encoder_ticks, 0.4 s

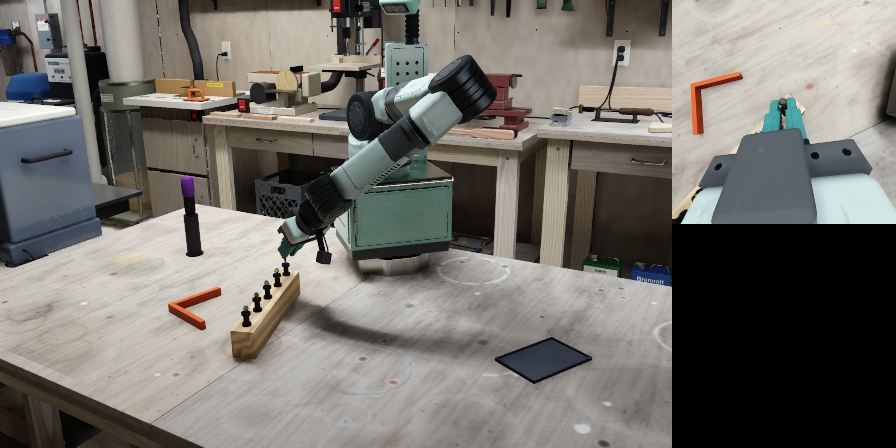R joints -16 72 -56 128 31 35 93, 156 -284 120, -65 -31 -69, -46 89 3, 11. Camera 1541 -449 627, -93 19 -31, 21 98 -3
1861,2868,1409,3509,2405,2447,3110,11

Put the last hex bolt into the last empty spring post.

1860,2869,1408,3504,2403,2452,3112,0
